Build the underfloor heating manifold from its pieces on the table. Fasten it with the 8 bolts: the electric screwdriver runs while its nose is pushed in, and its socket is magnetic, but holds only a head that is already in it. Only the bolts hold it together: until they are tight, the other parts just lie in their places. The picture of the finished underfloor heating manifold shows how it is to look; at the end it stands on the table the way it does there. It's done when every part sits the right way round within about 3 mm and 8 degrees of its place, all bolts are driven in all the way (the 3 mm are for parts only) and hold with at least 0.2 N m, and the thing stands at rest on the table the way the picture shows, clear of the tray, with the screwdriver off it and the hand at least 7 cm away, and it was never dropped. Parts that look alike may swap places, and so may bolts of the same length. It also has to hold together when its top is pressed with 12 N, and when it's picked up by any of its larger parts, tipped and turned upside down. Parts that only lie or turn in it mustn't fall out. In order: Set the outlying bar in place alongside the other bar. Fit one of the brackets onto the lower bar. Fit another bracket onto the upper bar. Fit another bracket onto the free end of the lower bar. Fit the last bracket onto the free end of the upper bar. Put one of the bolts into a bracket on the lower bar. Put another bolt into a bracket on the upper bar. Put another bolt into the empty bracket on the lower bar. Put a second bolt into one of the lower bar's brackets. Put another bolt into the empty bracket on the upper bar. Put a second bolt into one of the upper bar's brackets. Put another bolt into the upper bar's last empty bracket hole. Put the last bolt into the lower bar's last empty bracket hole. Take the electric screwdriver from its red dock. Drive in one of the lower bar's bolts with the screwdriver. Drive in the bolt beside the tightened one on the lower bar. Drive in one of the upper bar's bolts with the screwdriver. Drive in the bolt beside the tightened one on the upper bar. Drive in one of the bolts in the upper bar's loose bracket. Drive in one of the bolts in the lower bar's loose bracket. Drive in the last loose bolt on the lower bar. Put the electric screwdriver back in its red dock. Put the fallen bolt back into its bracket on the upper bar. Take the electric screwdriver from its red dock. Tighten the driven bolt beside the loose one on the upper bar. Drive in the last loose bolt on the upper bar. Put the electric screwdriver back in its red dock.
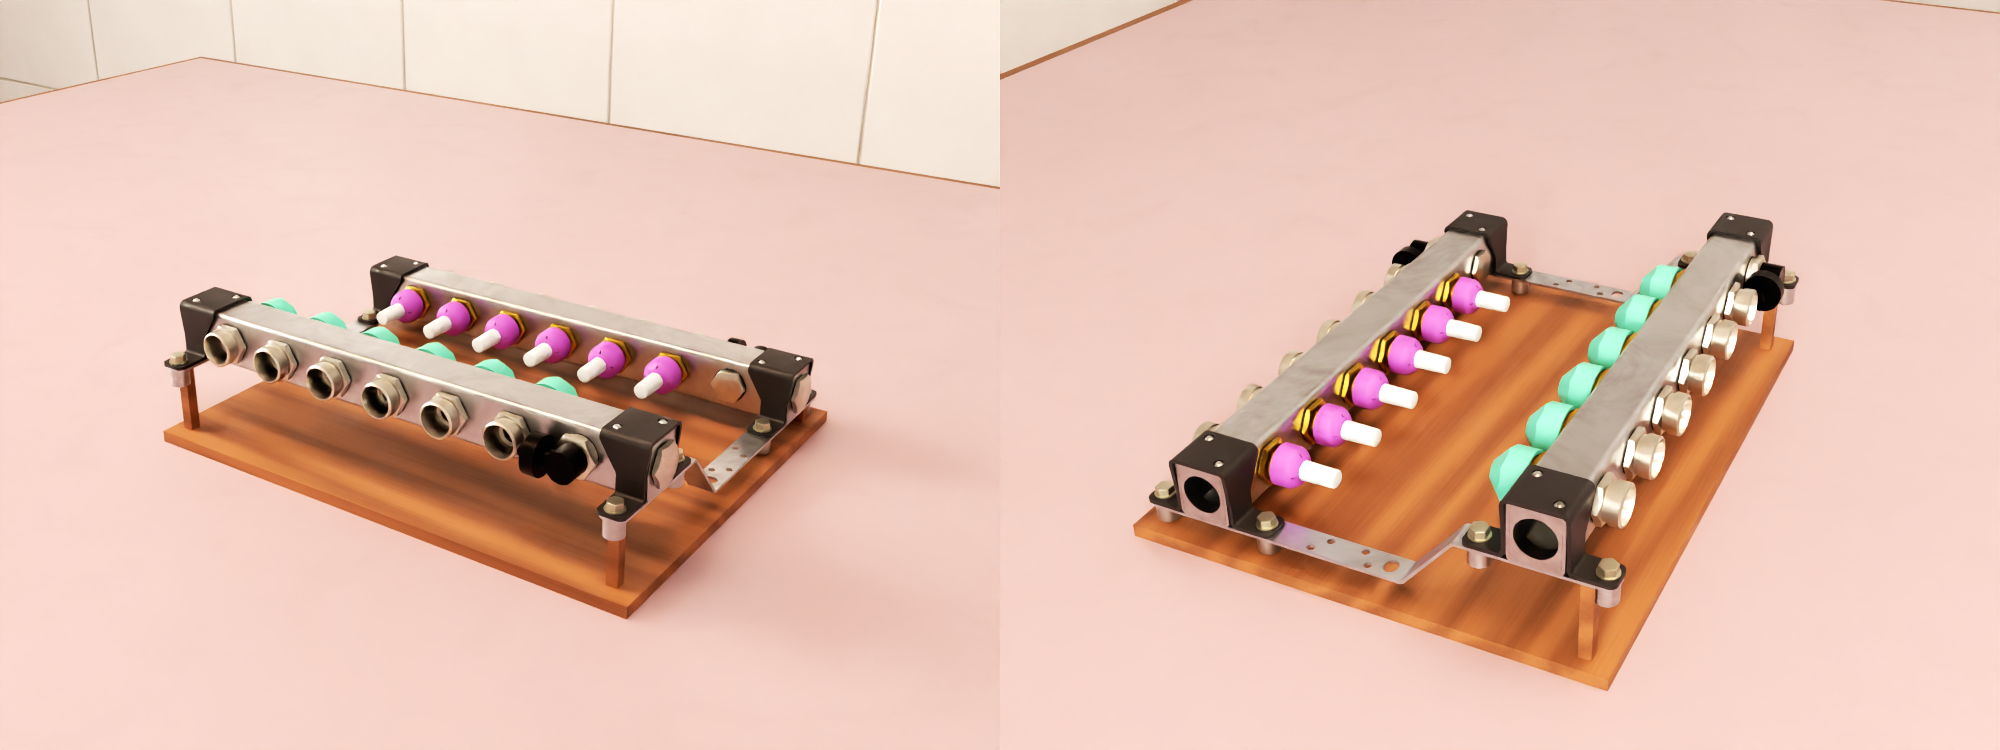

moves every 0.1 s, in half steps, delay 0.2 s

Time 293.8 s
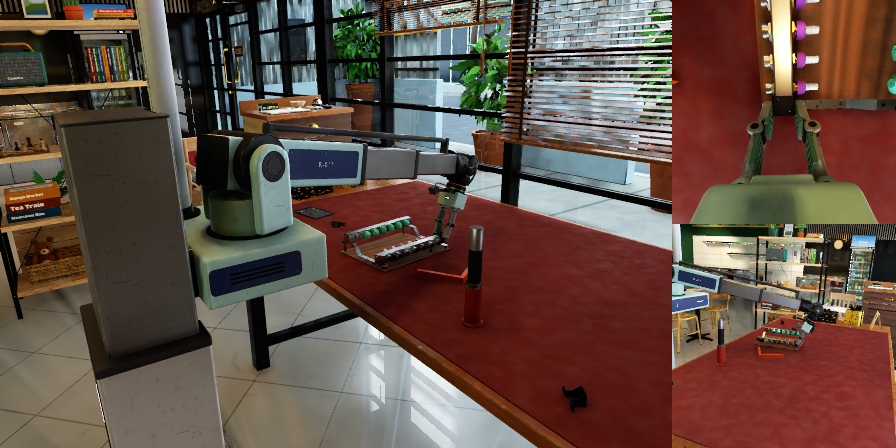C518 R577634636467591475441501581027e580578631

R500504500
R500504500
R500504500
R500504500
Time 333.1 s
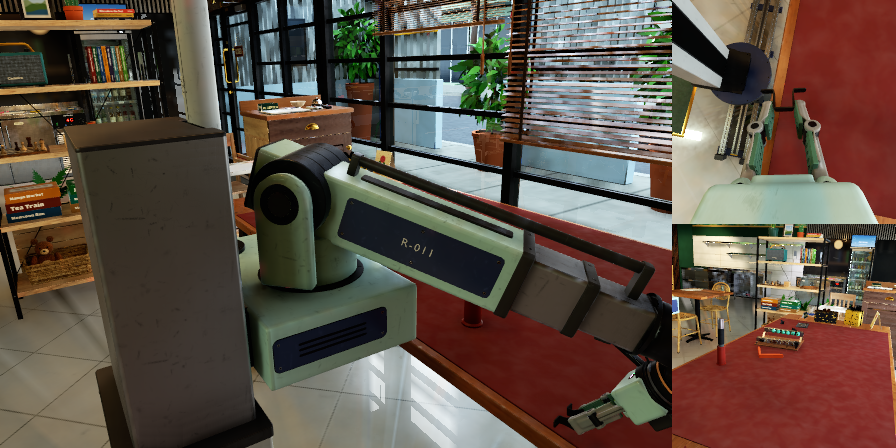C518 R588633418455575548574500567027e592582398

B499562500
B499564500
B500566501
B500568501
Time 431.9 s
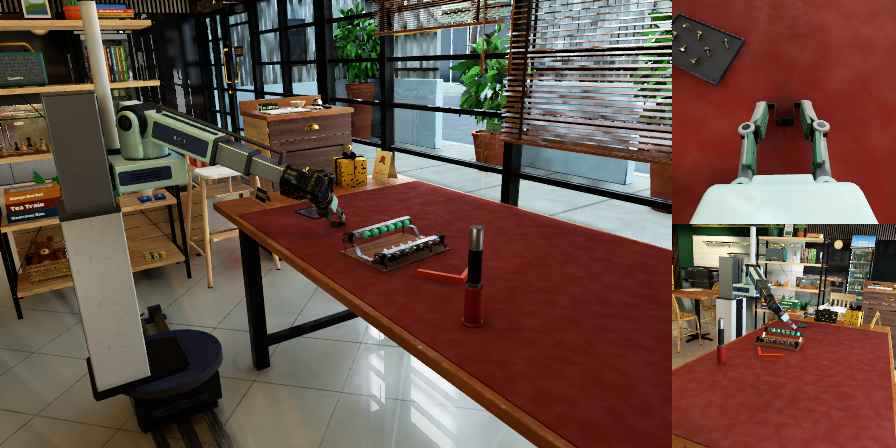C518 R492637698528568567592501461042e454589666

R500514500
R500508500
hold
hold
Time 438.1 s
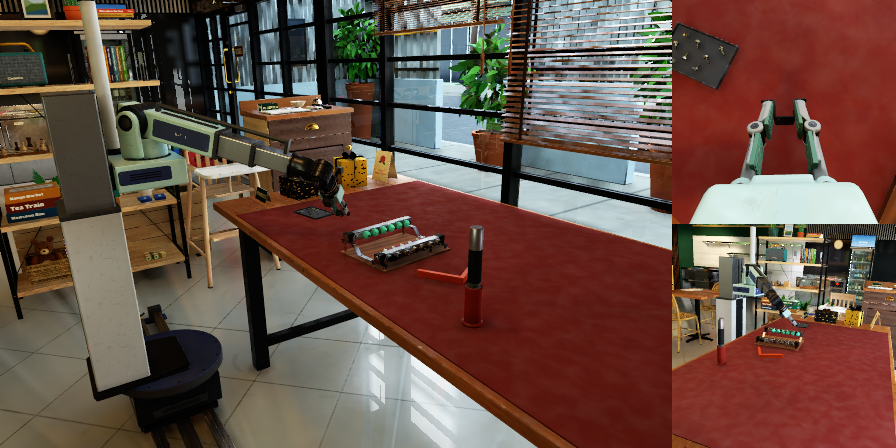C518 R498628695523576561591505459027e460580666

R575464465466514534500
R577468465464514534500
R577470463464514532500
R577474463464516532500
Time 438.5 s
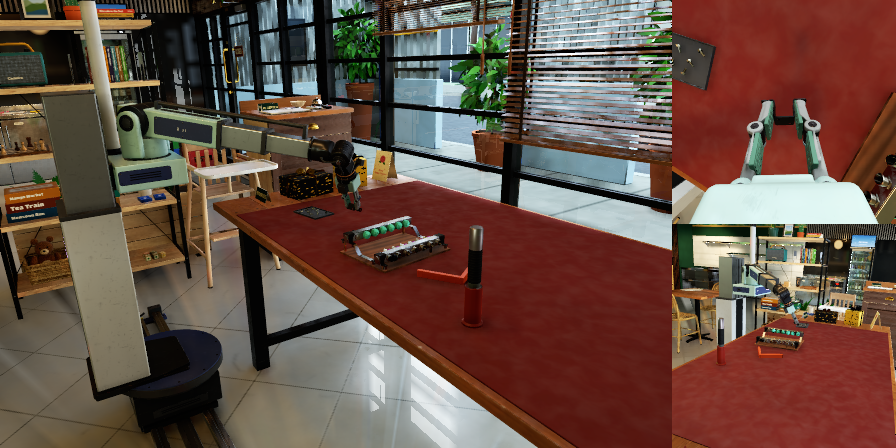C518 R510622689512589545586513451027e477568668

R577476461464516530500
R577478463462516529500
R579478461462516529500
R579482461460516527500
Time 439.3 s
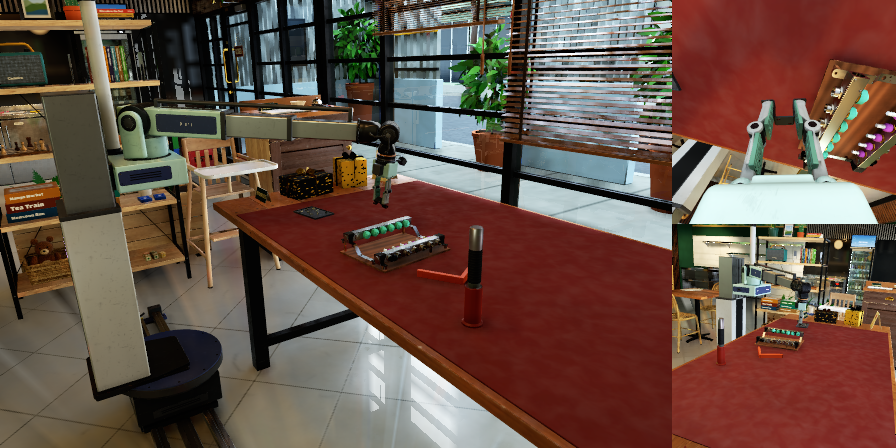C518 R536614676484599503569514429027e521556677

R577500459458516521500
R575508461463514519500
R567518465469512516500
R552528472479508511500
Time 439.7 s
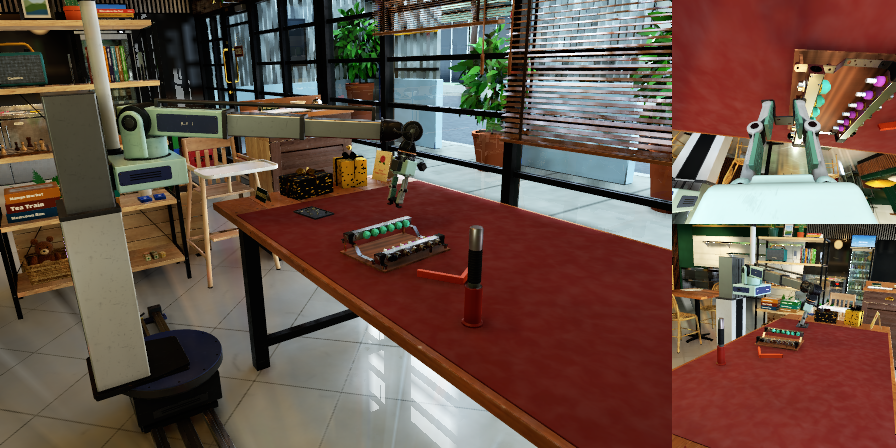C518 R547614671473595486562506422027e535557681

R535534480488504505500
R521534489
R510530495
R504520498498500500500
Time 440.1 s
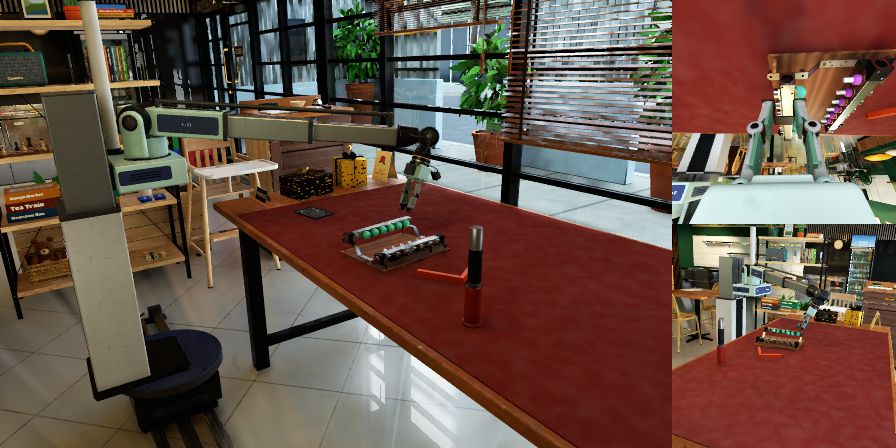C518 R555618666467591477559501419027e549563682

hold
hold
hold
hold
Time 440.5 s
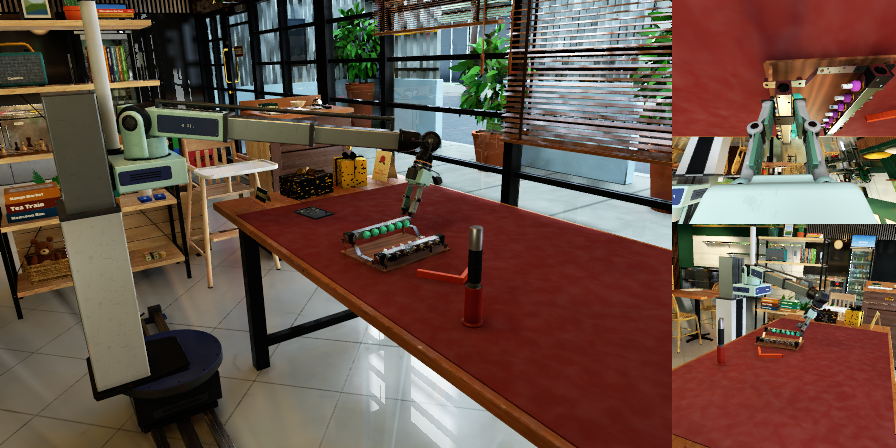C518 R555621666466591476559500419027e550566682

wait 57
R500502500
R500504500
R500508500
R500508500
R500512500
R500516500
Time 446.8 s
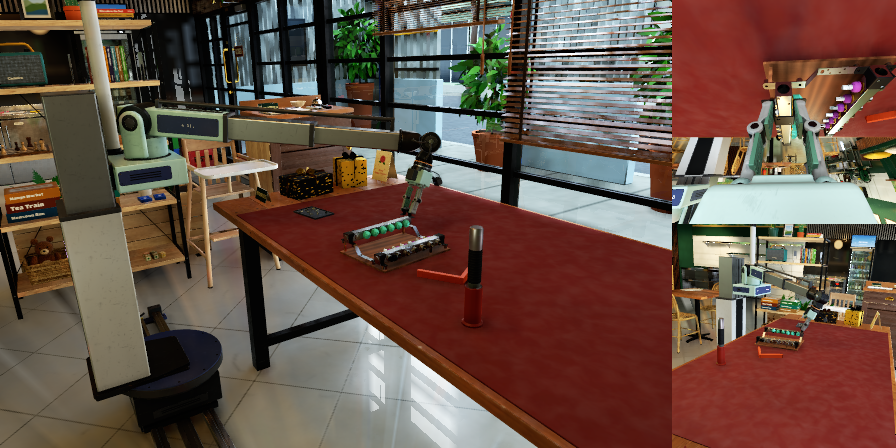C518 R555622666467591476559500419027e550567682

R500520500
R500522500
R500522500
R500522500
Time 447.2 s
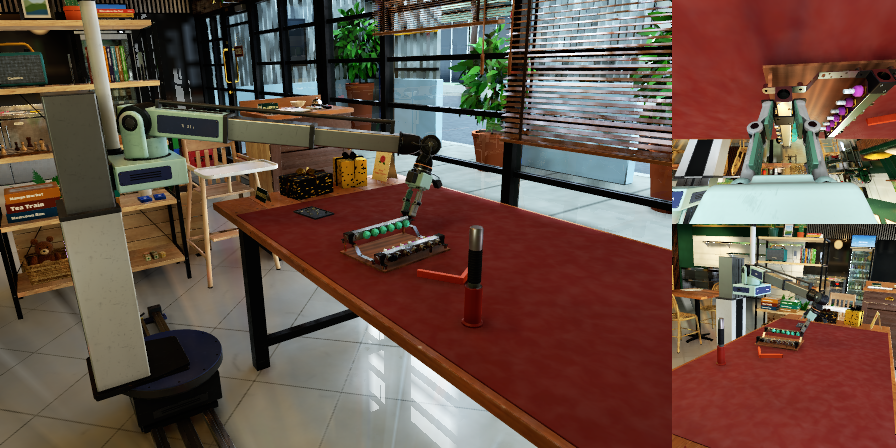C518 R556624666467591476559500419027e550569682

R500518500
R500514500
R500510500
hold
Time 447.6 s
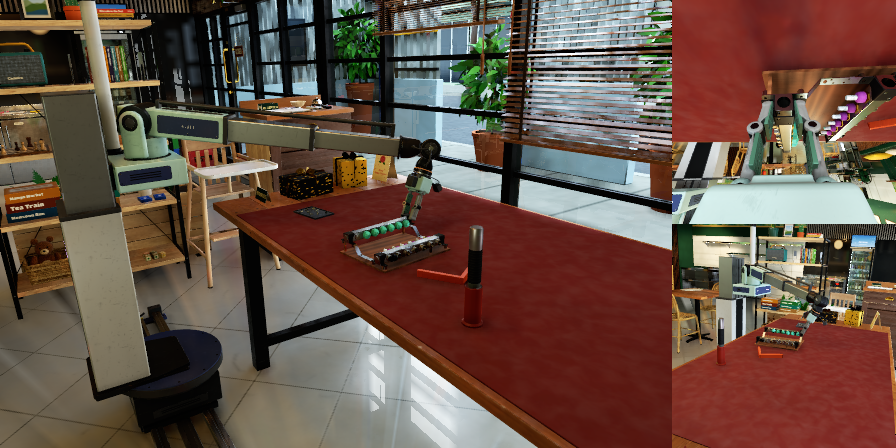C518 R555627666466591476559500419027e550572682

R500506500
hold
R500504500
hold
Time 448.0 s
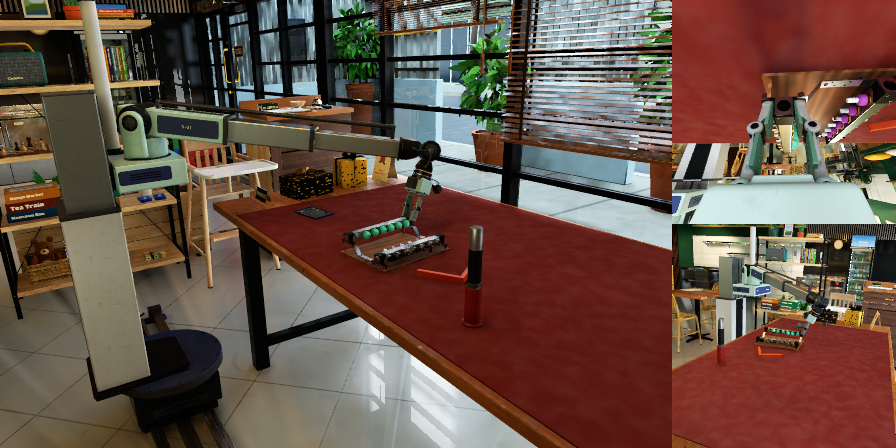C518 R555629666467591476559500419027e550573682

R500504500
hold
hold
hold
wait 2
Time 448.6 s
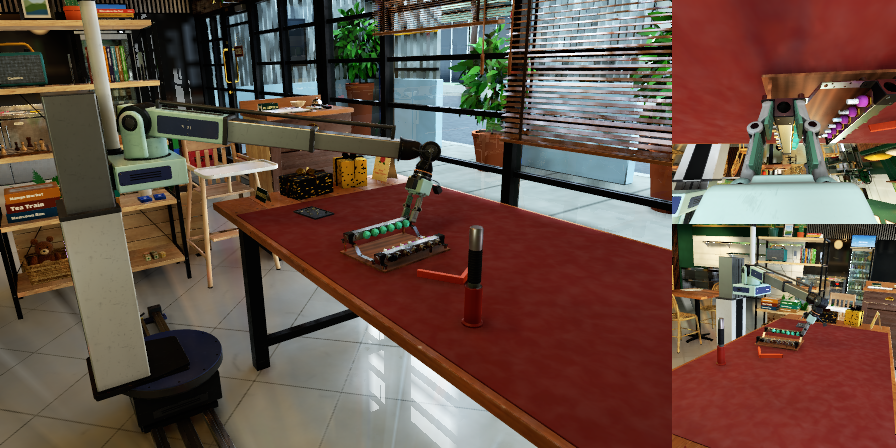C518 R556629666466591476559500419027e550574682

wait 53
R498504500500500500515
R498504500500500500510
hold
hold
hold
hold
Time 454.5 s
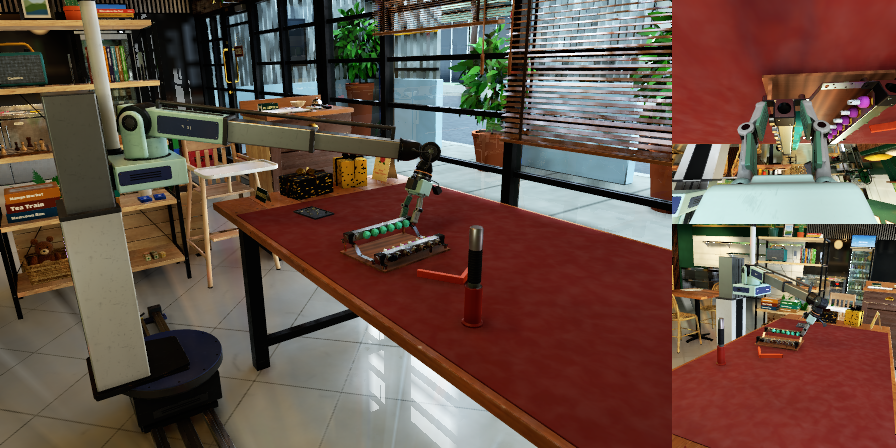C518 R555630666466591476559500419037e550574682

hold
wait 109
R502496500
R504486502
R506472502
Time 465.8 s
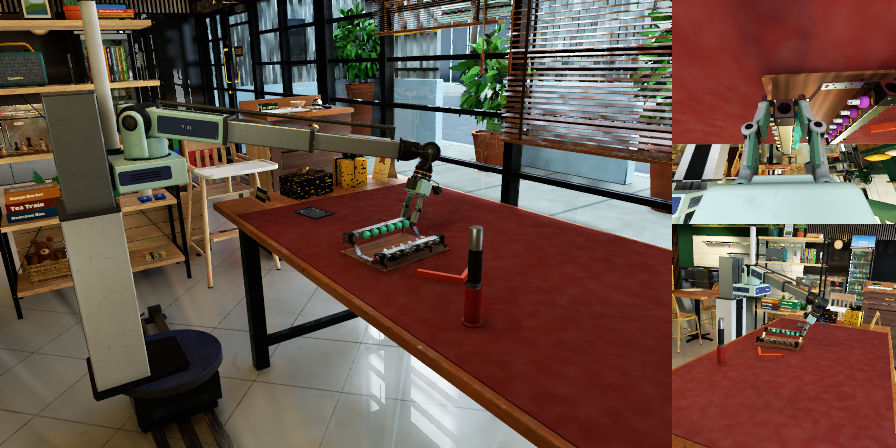C518 R555630666466591476559500419037e550574682

R506454506
R505442510
R492440526504498502500
R475444540508494505476
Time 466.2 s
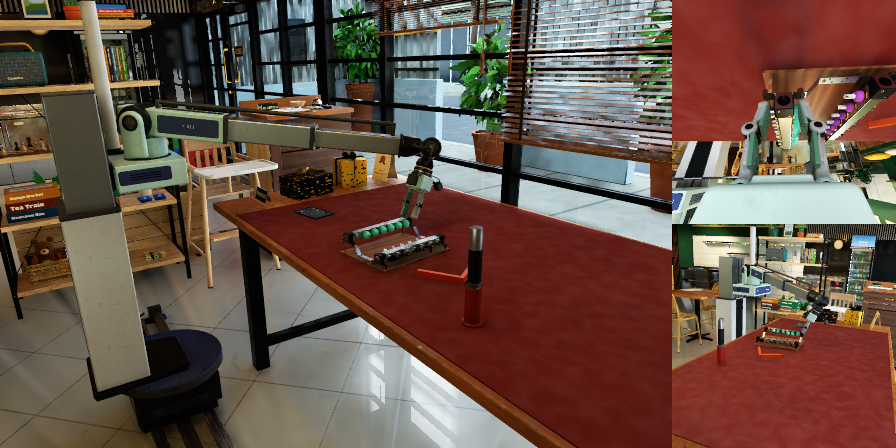C518 R556625666467591476559500419037e551571682

R454456559518486507500
R439468570525478510500
R435482572531474510500
R435490570535472512500
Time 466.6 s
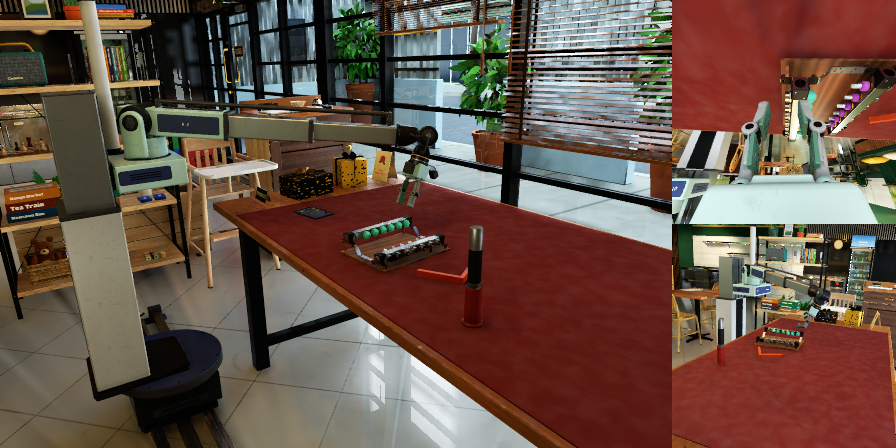C518 R552616673465591479562506422027e548563686

R437496564537470511500
R440498560539470511500
R440500560539470509500
R440502560539470509500
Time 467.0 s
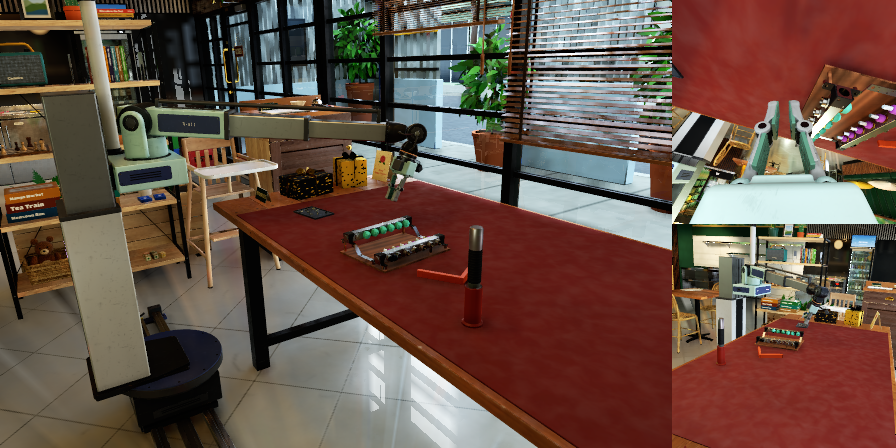C518 R542615684462592491572523435013e540560690

R440504560540470507500
R440506560540470505500
R440508560542470505500
R440510560542470503500
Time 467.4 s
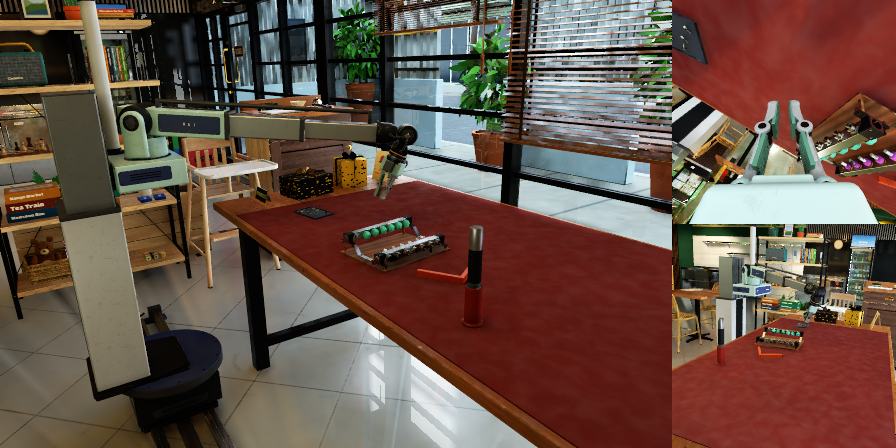C518 R532615693458591503580538455013e532561692

R440510560542470503500
R438508560540472501500
R438506560540472499500
R438506560542472499500
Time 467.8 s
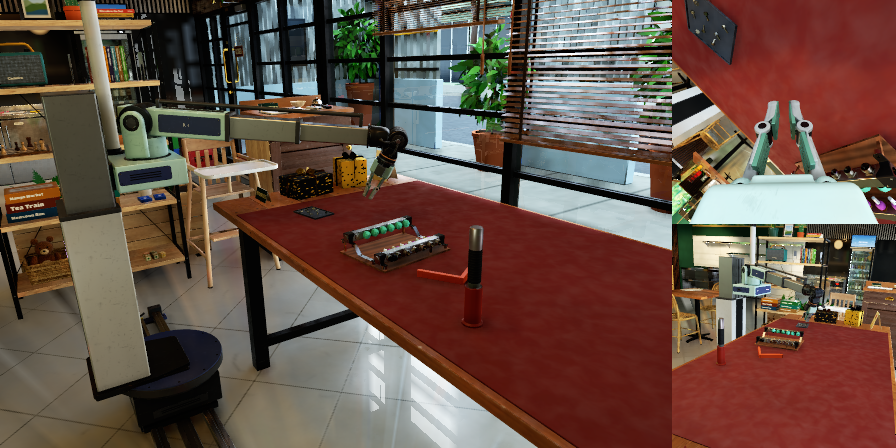C518 R523617703455588516585548478013e525564694

R438508558542472497500
R438510558542472497500
R438510558542474495500
R440508560542474495500
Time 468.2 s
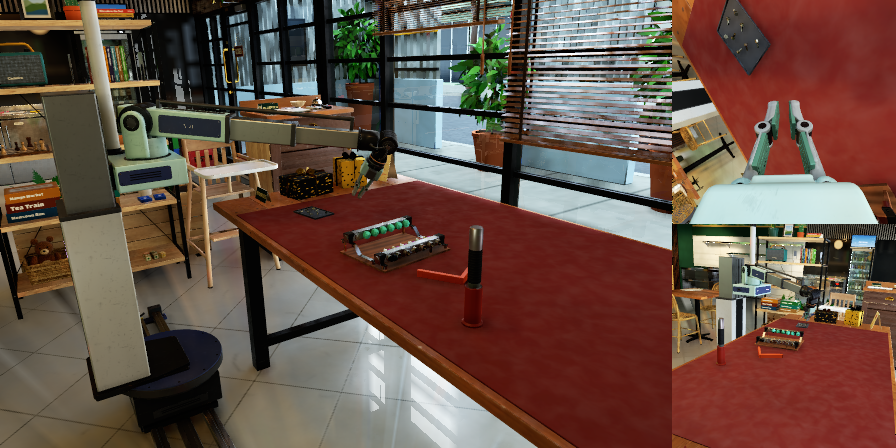C518 R513618712452583528587549503013e516567697

R440508560543476493500
R440508560543476493500
R440508558543476491500
R440508558545476491500
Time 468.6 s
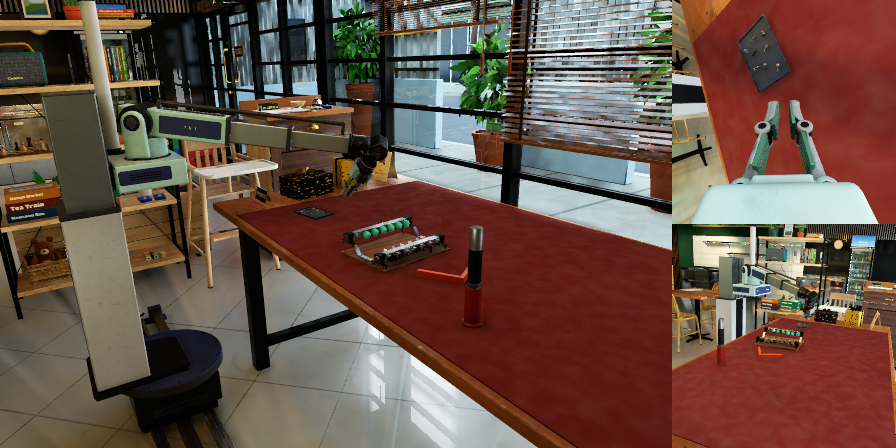C518 R503620722450577540587543526013e508571699

R438510558545478489500
R438514560545478489500
R438516560543480487500
R438516560543480485500
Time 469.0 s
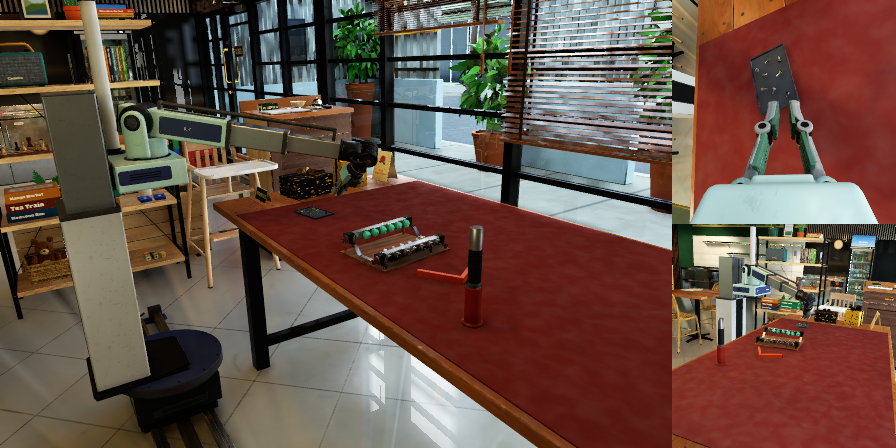C518 R493621731448569550584530546013e500576702

R438520560543482485500
R438524562543482485500
R437530564541484485500
R435538566539486487500
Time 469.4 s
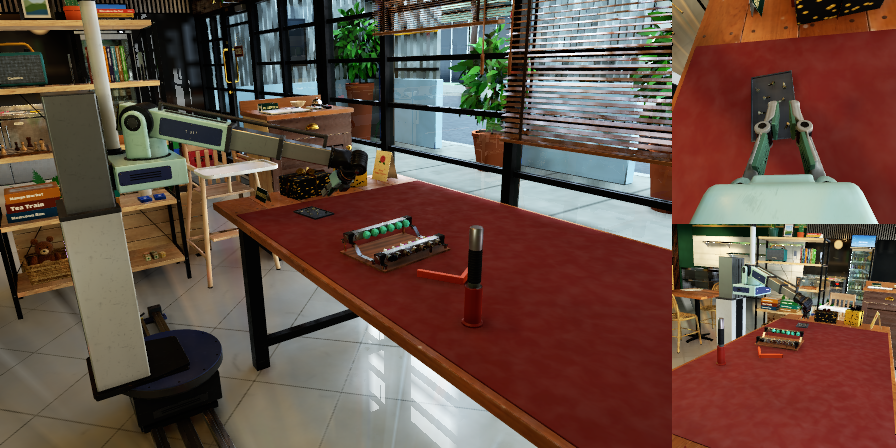C518 R483624741447560560579511560013e491583706

R440544560529490490500
R450550549521494491500
R468548532
R483544519
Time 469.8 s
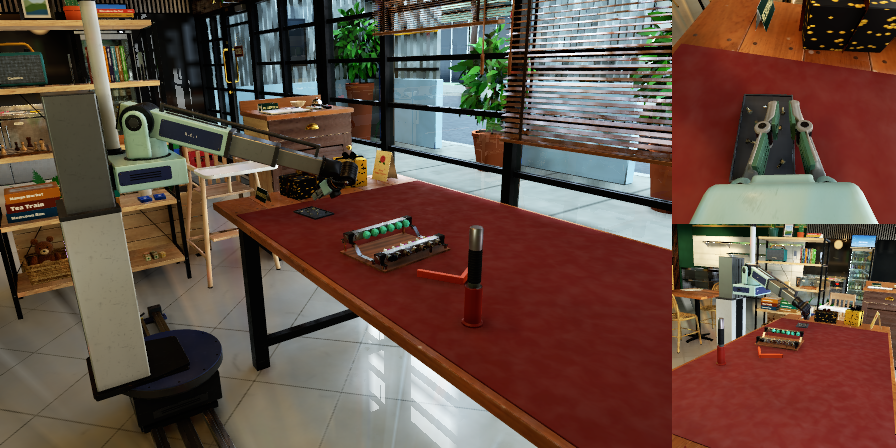C518 R474630751446551566575493566013e482592711

R493530508
hold
hold
R500502500
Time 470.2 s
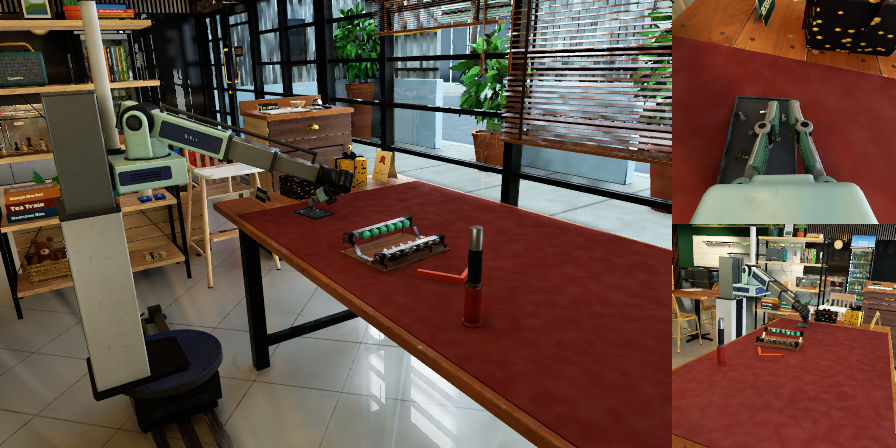C518 R471637754446550568574490567013e478599713

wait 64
R500504500500504500500
R500508498500506500500
R500512498500506500500
R500514500
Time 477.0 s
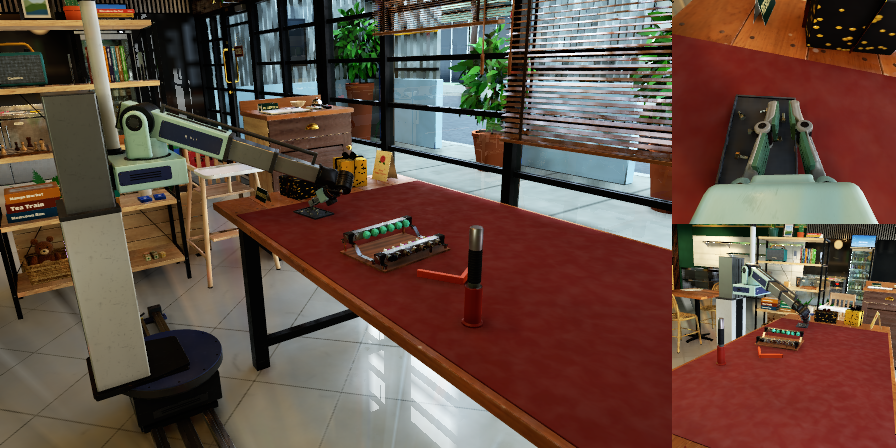C518 R471637754446550568574490566013e478600713

R500512500
R500512500
R500510500
R500510500
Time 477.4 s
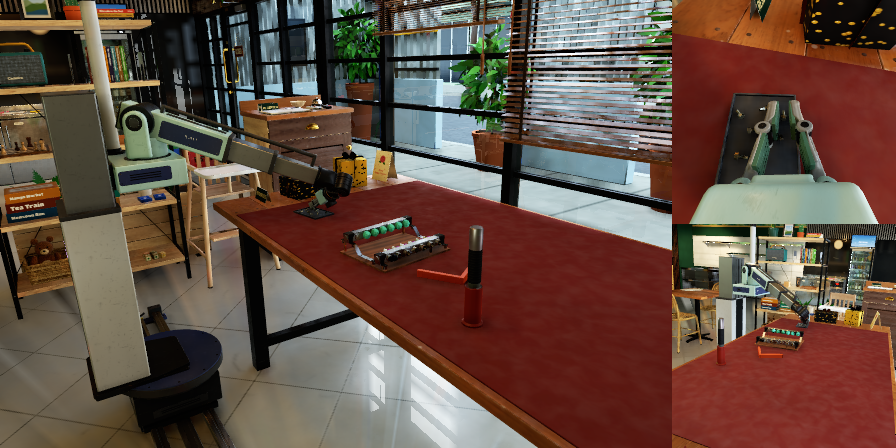C518 R471639754448550569576490564013e477601713

R500508500
hold
R500504500
hold
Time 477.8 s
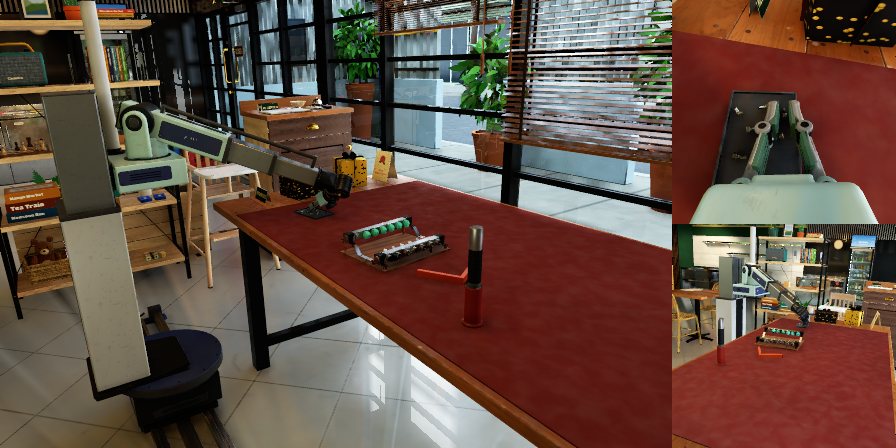C518 R471641754448550569576490564013e477603713

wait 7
R500504500500500500494
R500504500500500500494
R500504500500500500494
hold
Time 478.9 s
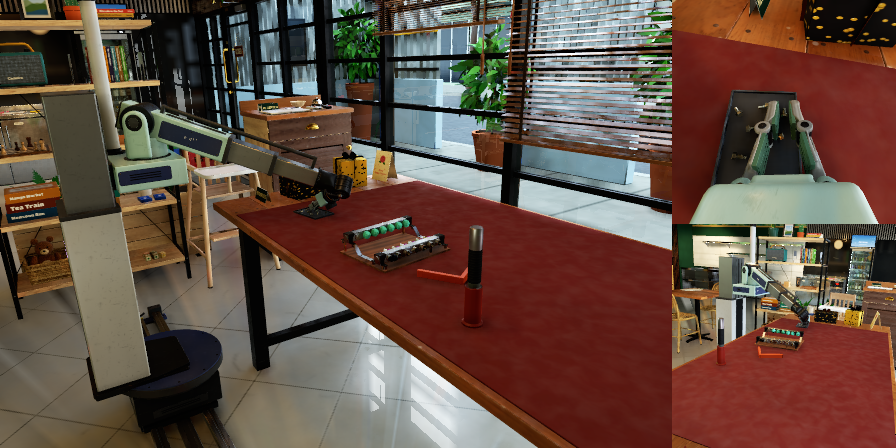C518 R471641754448549569576489564009e477603712

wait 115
R500502500
R500494500
R500482500
R502462498
R507444492498500500500
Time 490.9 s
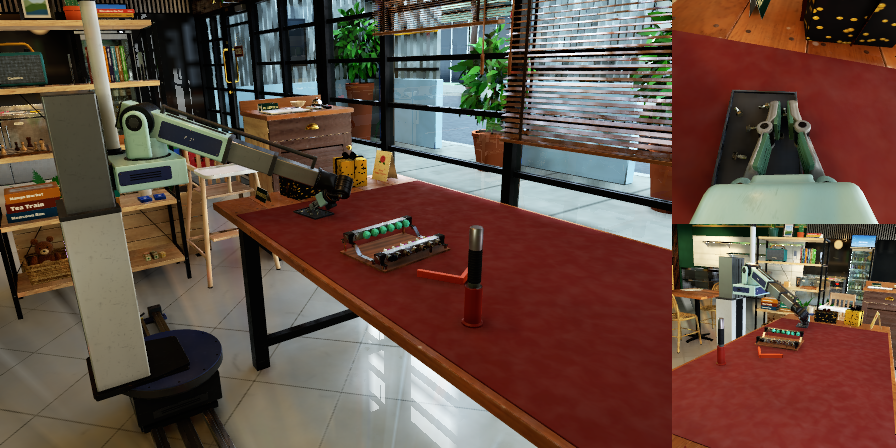C518 R471641754448549570576489564009e477603712

R519430479494502500500
R537420460490502499500
R556418440482504497500
R574420421474506496500
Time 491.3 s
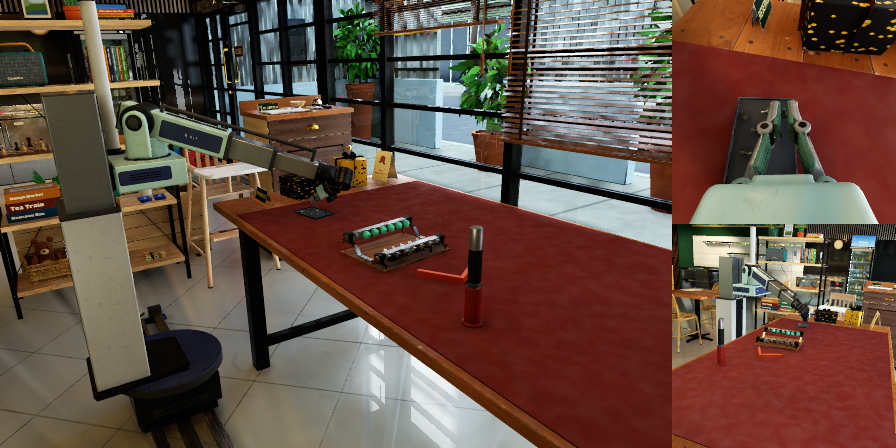C518 R473630751449552569576491564009e479593710

R587432410466508494500
R593444402460510493500
R597456397459512491500
R602464395457512491500
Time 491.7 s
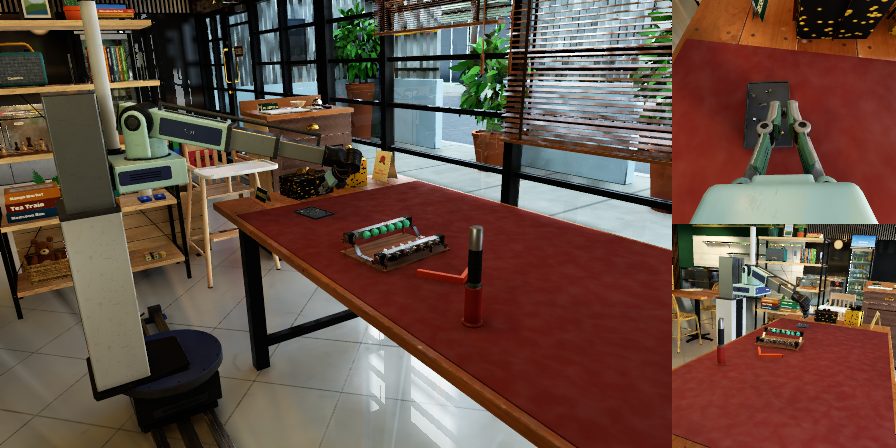C518 R484620740452561563578497562009e486581705

R604472393457514491500
R608478391455514489500
R608484389457516489500
R608488387457516487500
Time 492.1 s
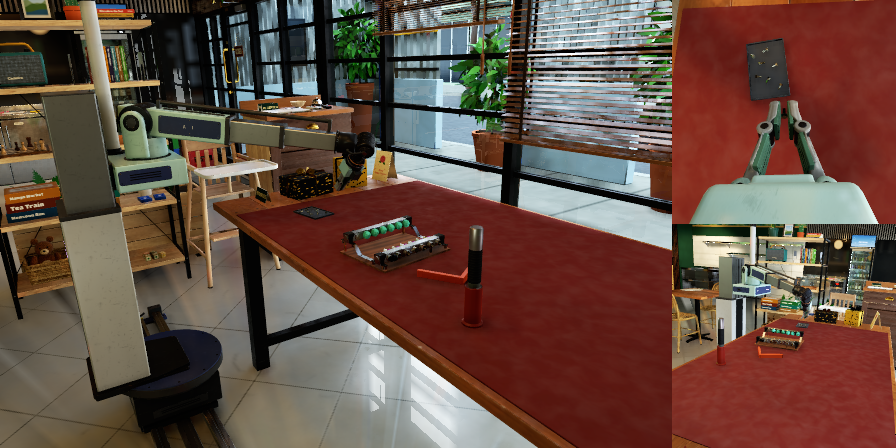C518 R500614723459577550582507556009e497568697

R608496385457516485500
R608500387457516485500
R608502389457516483500
R606502389457518483500
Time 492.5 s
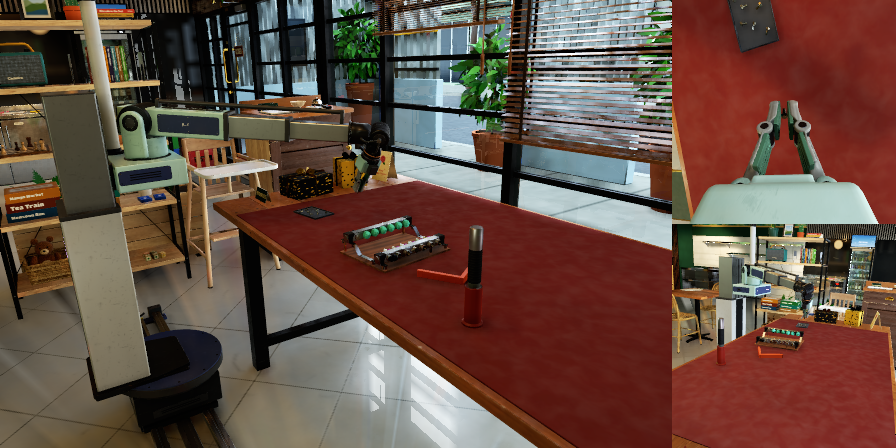C518 R517612705469589533588514546009e509560689

R606504387457518481500
R606506389459518481500
R606508387459518479500
R606510387461520479500
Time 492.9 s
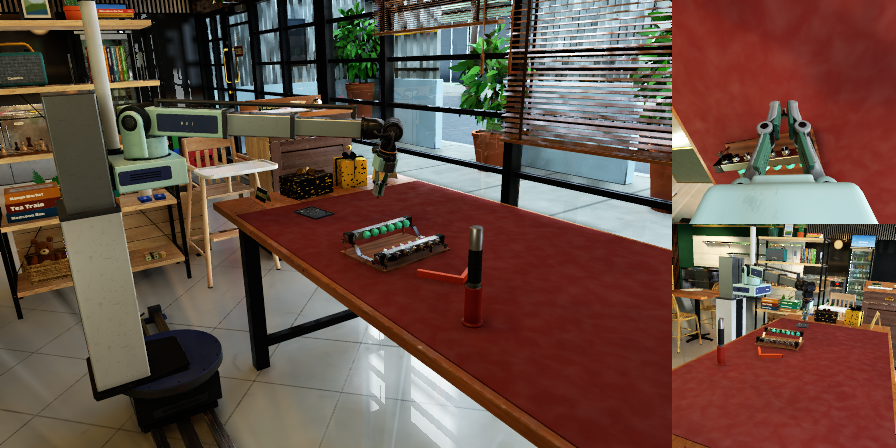C518 R536612685481597512593514533009e522555681

R606512387461520477500
R606516387461518477500
R606522387463518477500
R604530389465516478500
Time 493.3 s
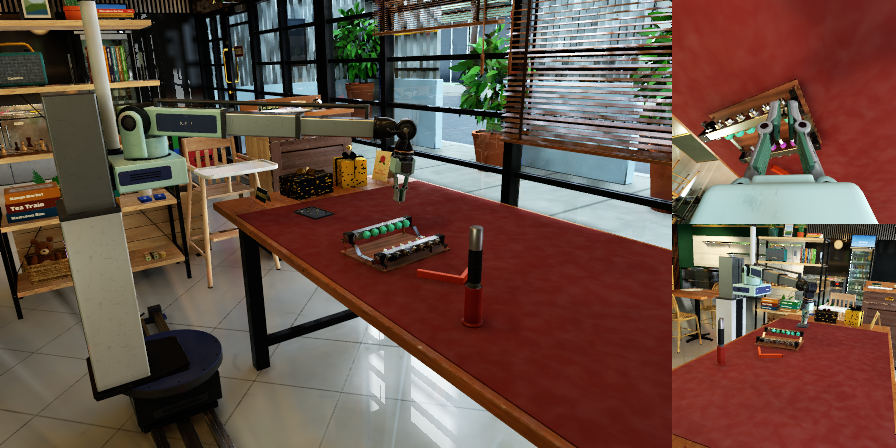C518 R550613670491599496597510521009e530555676

R596544394471514480500
R583558404477510484500
R561570426485508489500
R538578449
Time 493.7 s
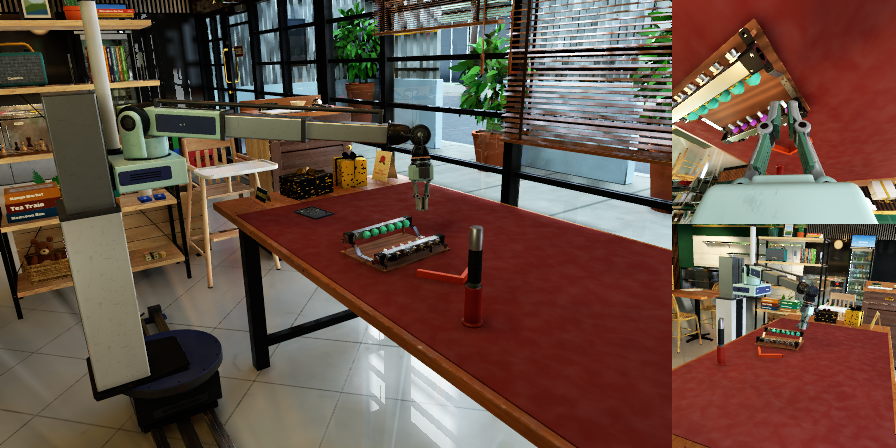C518 R566618652501598479599502512009e540559669

R516574469494502496500
R503564482
R499552490
R496542496
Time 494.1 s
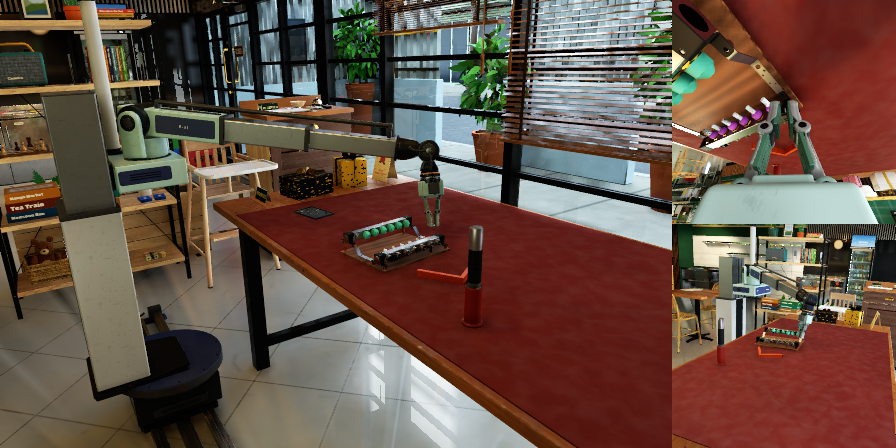C518 R572629644504596473600499509009e546570664

R496526498
R496514498
hold
hold
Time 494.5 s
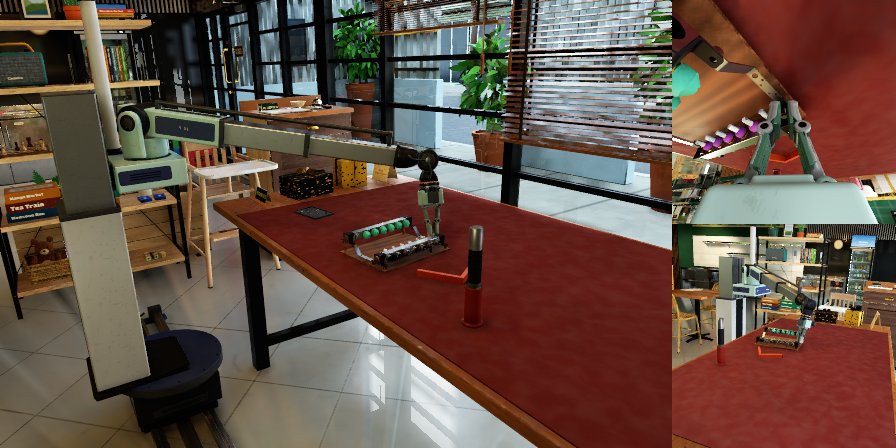C518 R572635643504596473600498509009e545577663

hold
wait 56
R500502502498500498500
R500504502
R500506502
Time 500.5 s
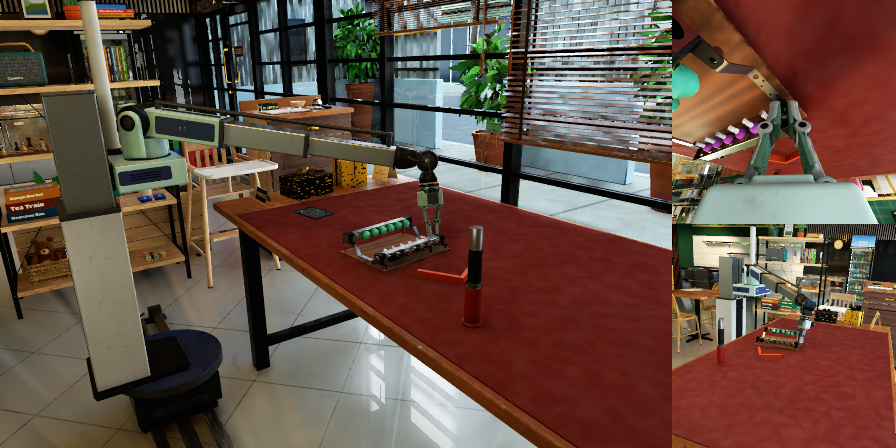C518 R571636643504596473600498509009e545577663

hold
R502504500
R500504500
R500504500
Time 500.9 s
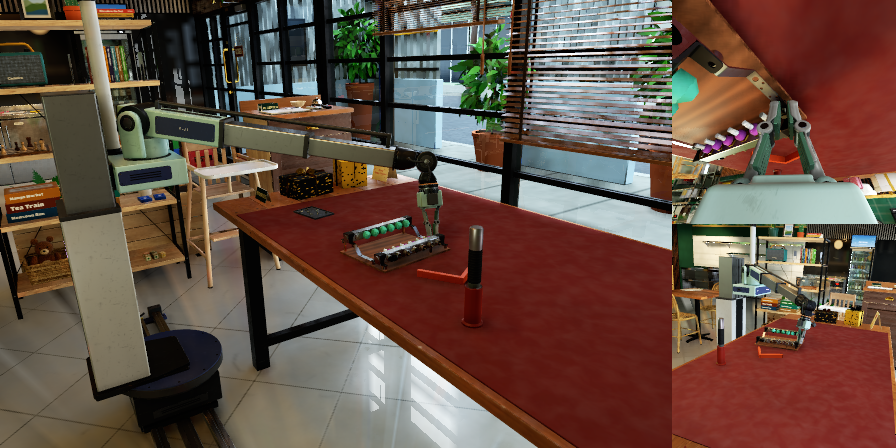C518 R571636643505596472600498509009e545578663

R500504500
R500504500
hold
R500506500
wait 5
